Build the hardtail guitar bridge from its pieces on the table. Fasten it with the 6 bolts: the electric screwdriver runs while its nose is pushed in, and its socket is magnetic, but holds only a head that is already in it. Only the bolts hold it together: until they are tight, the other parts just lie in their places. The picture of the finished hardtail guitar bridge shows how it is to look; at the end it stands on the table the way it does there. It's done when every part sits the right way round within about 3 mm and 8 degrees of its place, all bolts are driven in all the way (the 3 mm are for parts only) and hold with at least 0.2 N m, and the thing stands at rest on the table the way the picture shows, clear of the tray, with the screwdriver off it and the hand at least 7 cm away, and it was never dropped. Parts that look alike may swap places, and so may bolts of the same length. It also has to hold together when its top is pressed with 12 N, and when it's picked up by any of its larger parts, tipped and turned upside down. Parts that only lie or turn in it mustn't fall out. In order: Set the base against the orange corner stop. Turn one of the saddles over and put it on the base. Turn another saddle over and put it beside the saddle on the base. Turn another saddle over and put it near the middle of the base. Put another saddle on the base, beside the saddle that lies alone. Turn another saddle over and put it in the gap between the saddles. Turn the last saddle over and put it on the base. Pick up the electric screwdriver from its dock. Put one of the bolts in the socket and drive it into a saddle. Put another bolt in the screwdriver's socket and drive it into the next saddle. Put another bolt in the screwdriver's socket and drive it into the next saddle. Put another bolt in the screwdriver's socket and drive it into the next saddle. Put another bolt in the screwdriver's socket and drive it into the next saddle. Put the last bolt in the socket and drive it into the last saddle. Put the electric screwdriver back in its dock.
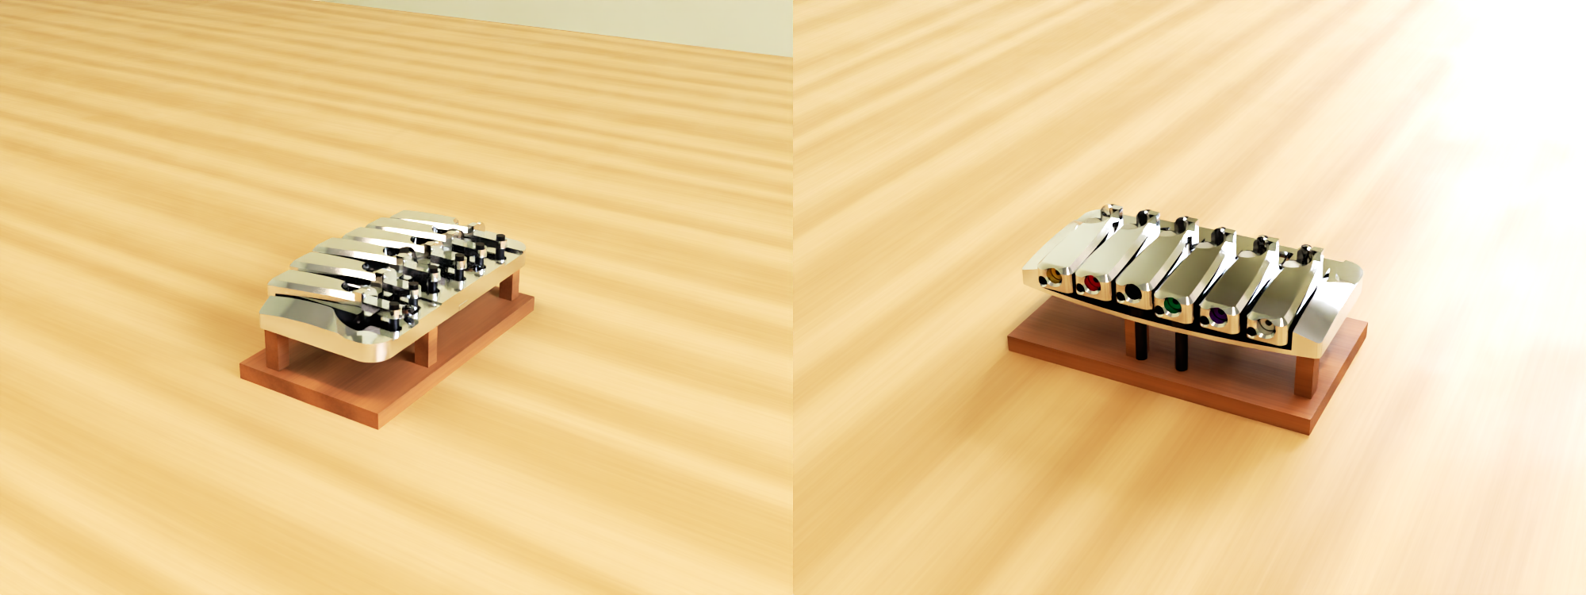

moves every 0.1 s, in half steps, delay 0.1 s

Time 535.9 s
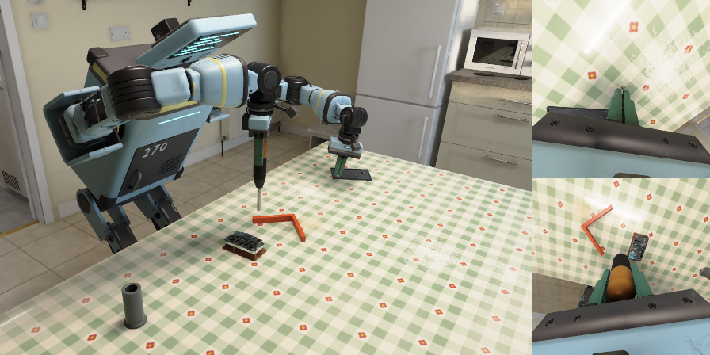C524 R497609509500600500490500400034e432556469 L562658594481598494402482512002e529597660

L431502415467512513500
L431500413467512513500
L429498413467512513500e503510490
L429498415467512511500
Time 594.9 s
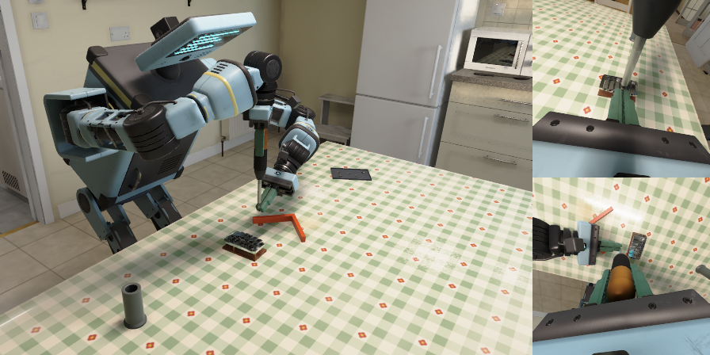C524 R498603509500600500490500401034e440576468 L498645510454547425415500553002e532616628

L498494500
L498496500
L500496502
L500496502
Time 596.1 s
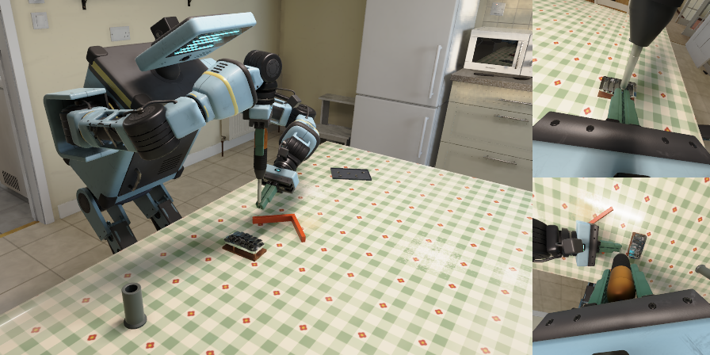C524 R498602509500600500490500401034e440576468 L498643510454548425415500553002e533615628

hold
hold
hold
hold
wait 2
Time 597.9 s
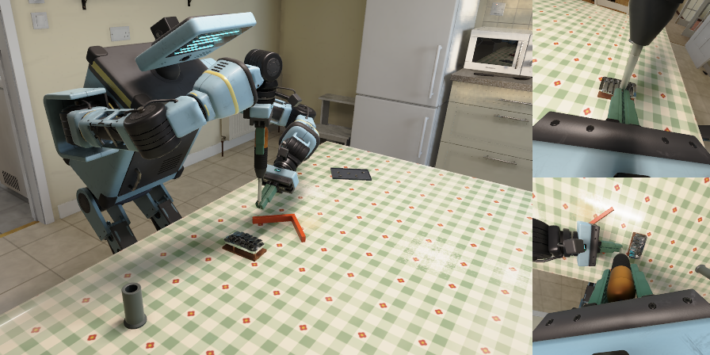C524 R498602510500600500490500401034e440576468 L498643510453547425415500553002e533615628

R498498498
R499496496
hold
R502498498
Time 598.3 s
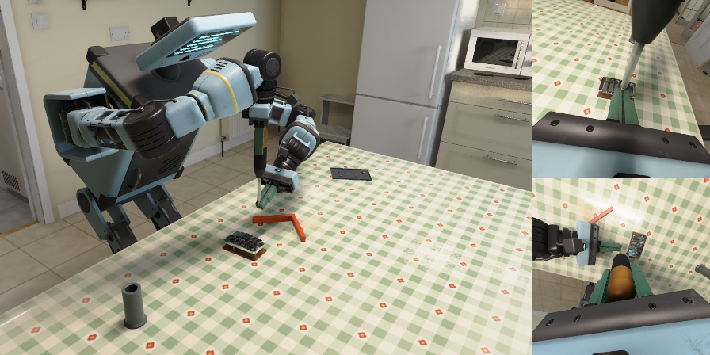C524 R497601509500600500490500401034e440576468 L498643510453547425415500553002e533615628

R502498500500514500500
R502496502500528500500
R501496504500536500500
R499498504500538500500
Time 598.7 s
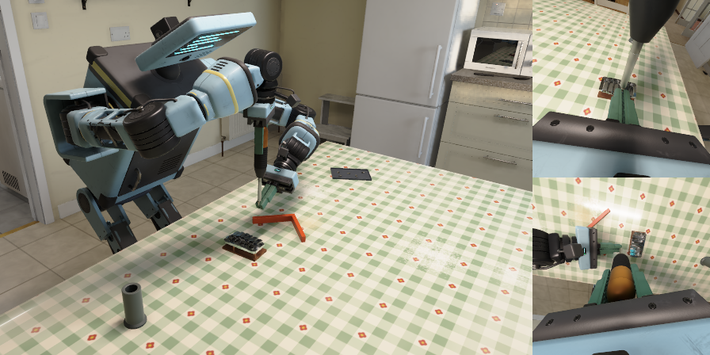C524 R498601509500600500473500404034e440575468 L498643510453547425415500553002e533615628

R498498502500538500500
R498496498500538500500
R498496498500538500500
R498496498500538500500
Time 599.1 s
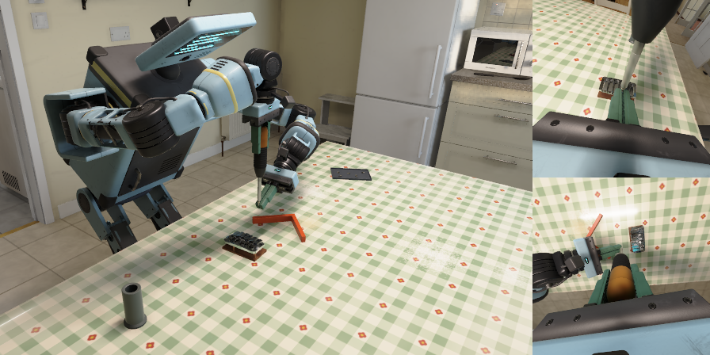C524 R497601509500600500443500418034e439575468 L498643510453547425415500553002e533615628

R500498500500538500500
R502498500500538500500
R502496500500538500500
R500496500500538500500
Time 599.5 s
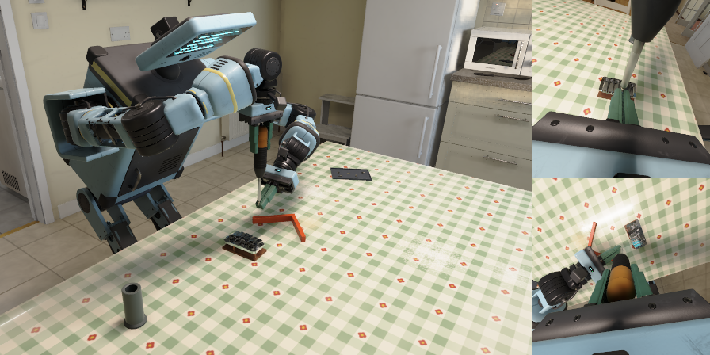C524 R497601509500600501422500437034e439574468 L498643510453547425415500553002e533615628

R500496502500538500500
R500498502500538500500
R500496500500538500500
R498496500500538500500
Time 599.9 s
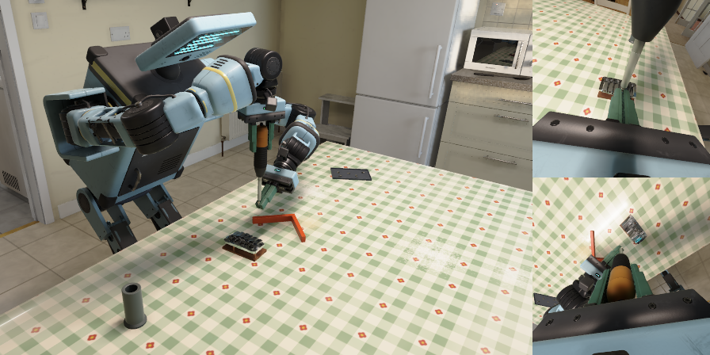C524 R497601509500600501407500462034e439573468 L498643510453547425415500553002e533615628

R498496500500526500500
hold
hold
hold
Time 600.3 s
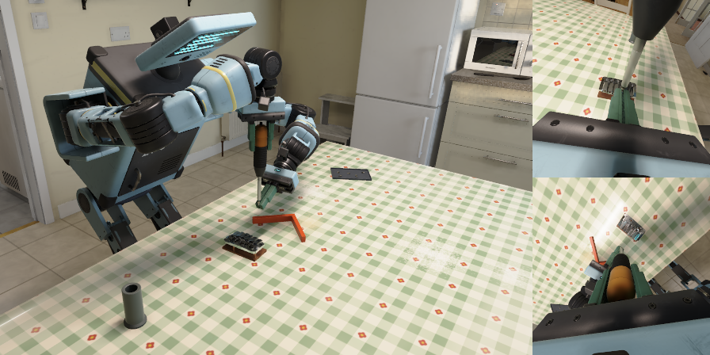C524 R497601510500600501405500470034e439573468 L498643510453547425415500553002e533615628

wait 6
R500496500
R500496502
R498496502
R496498501
hold
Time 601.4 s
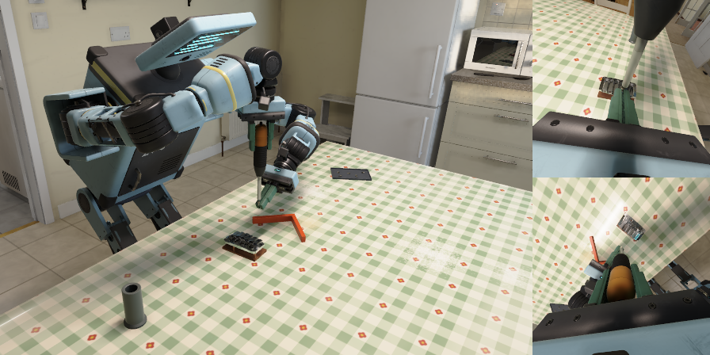C524 R497600510500600501405500469034e439572468 L498643510453547425415500553002e533615628

R497496496
R499496496
R501496496
hold
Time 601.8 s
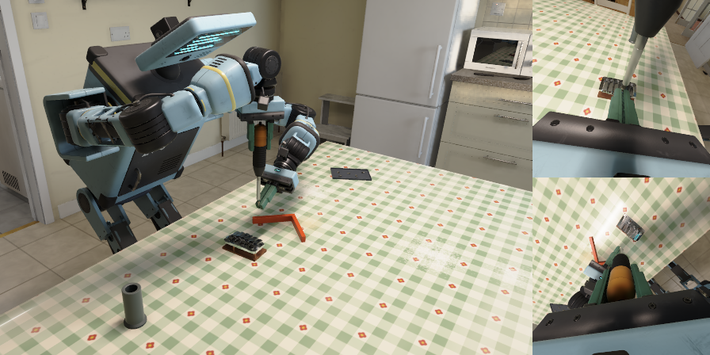C524 R497600509500600501405500470034e438572467 L498643510453547425415500553002e533615628

R504498501
hold
R503496504500498500500
R498496502500484500500
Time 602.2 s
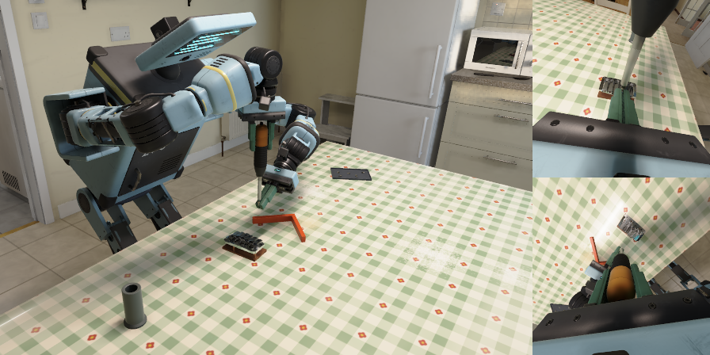C524 R498600509500600501405500469034e439572468 L498643510453547425415500553002e533615628

R496496503500470500500
R496498501500462500500
R498496498500462500500
R500496498500462500500
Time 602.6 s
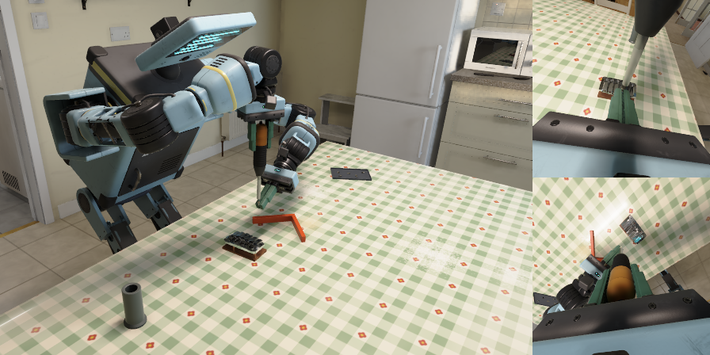C524 R497600509499600501416500446034e439573468 L498643510453547425415500553002e533615628

R500498498500462500500
R502498500500462500500
R502496500500462500500
R500496500500462500500
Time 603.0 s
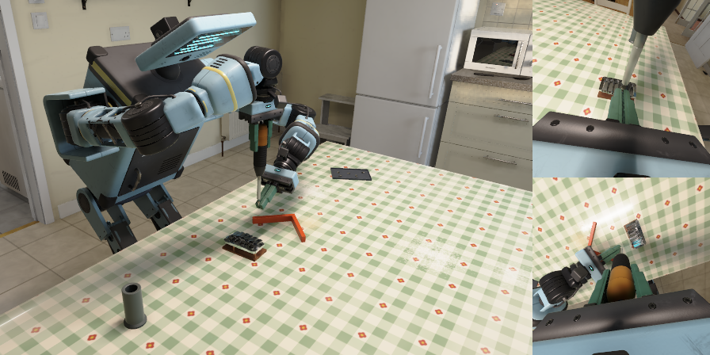C524 R497600509499600501435500424034e439574468 L498643510453547425415500553002e533615628

R500498502500462498500
R500496502500462498500
R498496502500462500500
R498496500500462500500 L500500500
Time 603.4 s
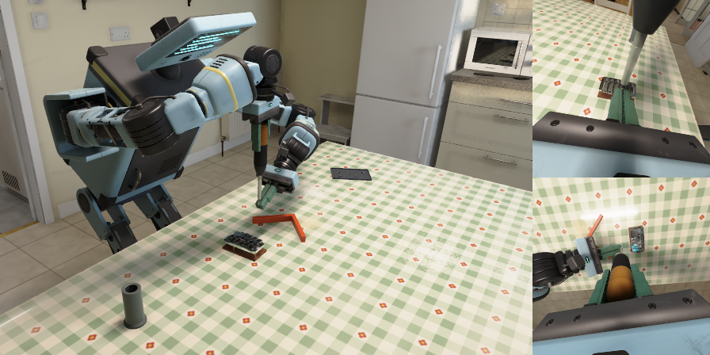C524 R497599509500600500459500409034e439574468 L498643510453547425415500553002e533615628

R500498500500462500500
R500498498500462500500
R500496500500464500500
R500496500500478500500
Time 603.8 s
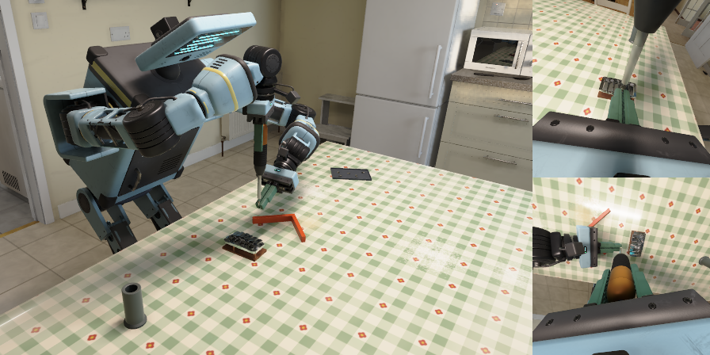C524 R497599509500600500487500401034e440575468 L498643510453547425415500553002e533615628

hold
hold
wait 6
R498496502
hold
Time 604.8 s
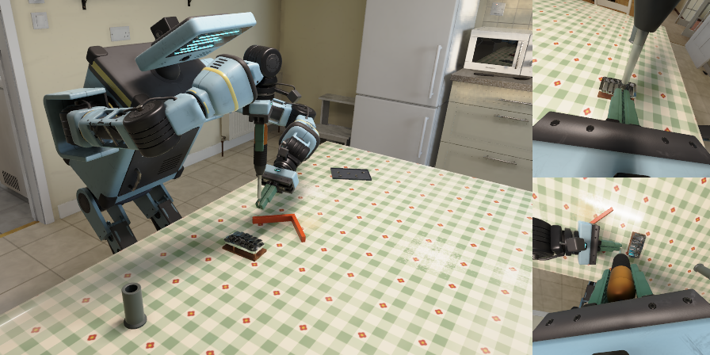C524 R497599509500600500490500401034e440575468 L498643510453547425415500553002e533615628

R496496503 L500500500
R498498500
R499498496
R501496496
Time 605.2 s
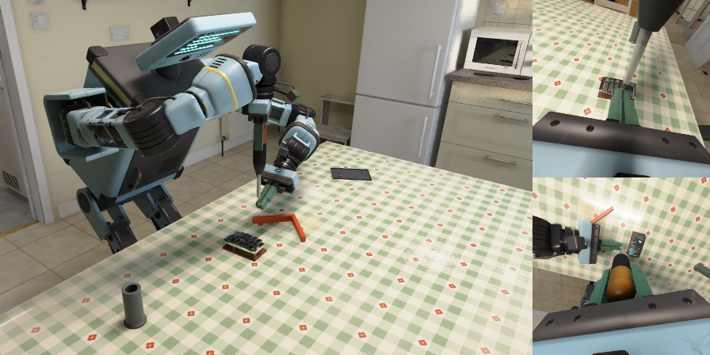C524 R497599509500600500490500401034e440575468 L498643510454547425415500553002e533615628

R504496497
R504496501
R503498504
R501498504
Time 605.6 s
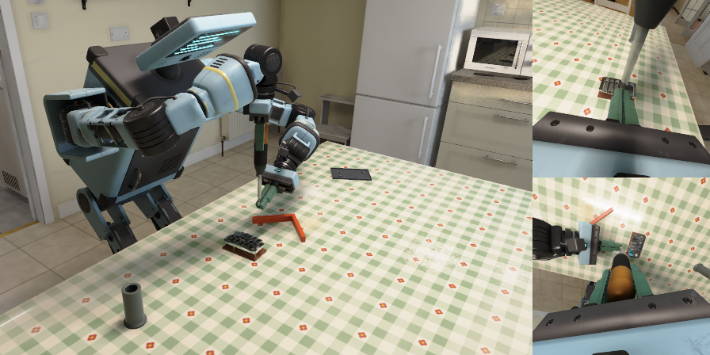C524 R498599509500600500490500401034e440574469 L498643510453547425415500553002e533615628

R499496504
R497496505
R496498503500504500500
R498498498500518500500
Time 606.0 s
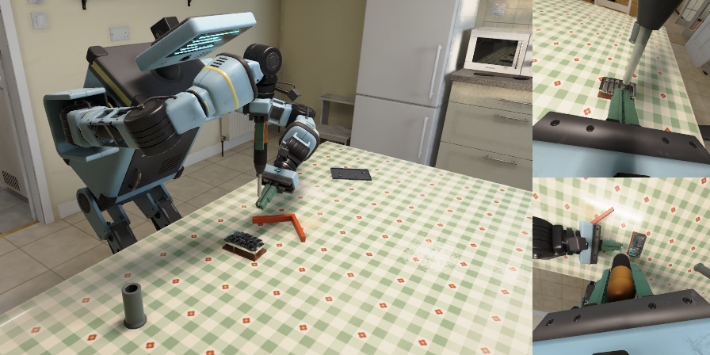C524 R497599510500600500488500401034e440574469 L498643510453547425415500553002e533615628

R499496496500532500500
R499496496500538500500
R500498500500538500500
R502496502500538500500
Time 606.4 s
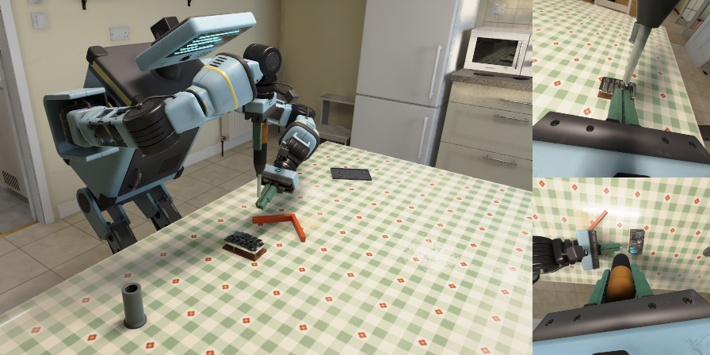C524 R497599509500600500460500408034e440574468 L498643510453547425415500553002e533615628

R502496502500538500500
R500496502500538500500
R498498500500538500500
R498496500500538500500
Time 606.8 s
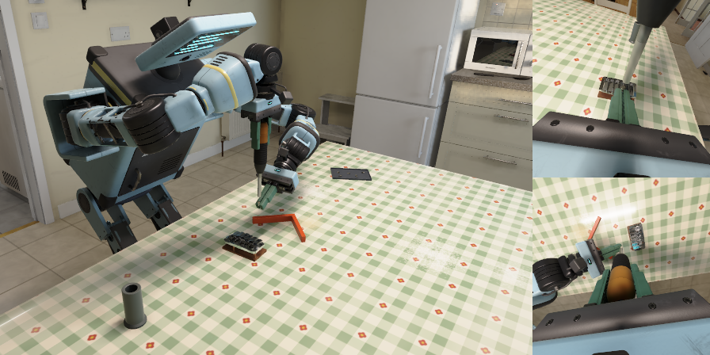C524 R497598509500600500435500424034e439573468 L498643510453547425415500553002e533615628

R498496500500538500500
R498496500500538500500
R500498500500538500500
R500496500500538500500
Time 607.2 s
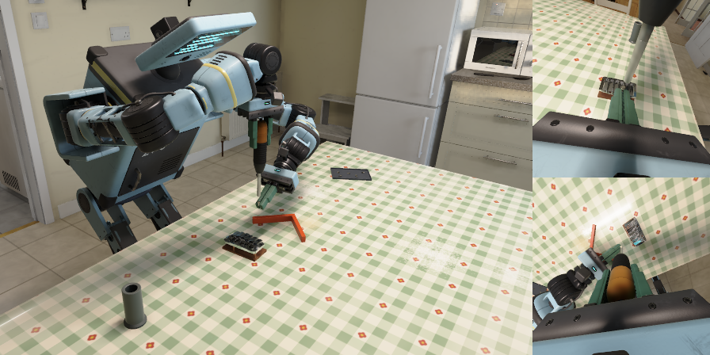C524 R497598510500600501416500445034e439572468 L498643510453547425415500553002e533615628

R500496500500538500500
R500498500500538500500
R500498500500534500500
R500496500500520500500
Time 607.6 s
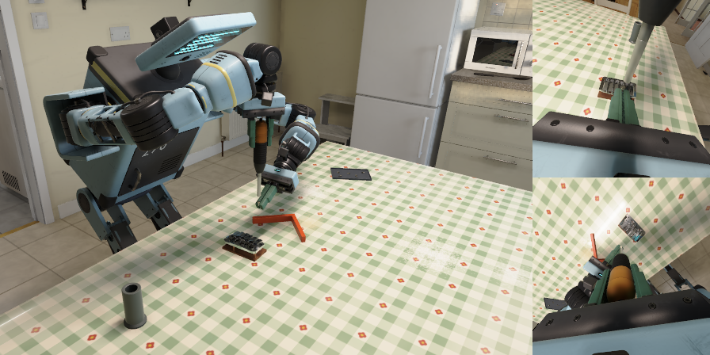C524 R497598510500600501406500467034e439571468 L498643510453547425415500553002e533615628

hold
hold
R500498500
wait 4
R500496498
R499496496
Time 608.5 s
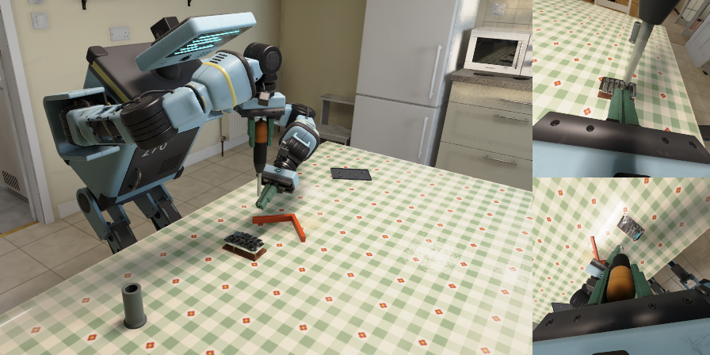C524 R497598509500600501405500470034e439571468 L498643510453547425415500553002e533615628

R499496496
R502498498
R504498499
R502496502
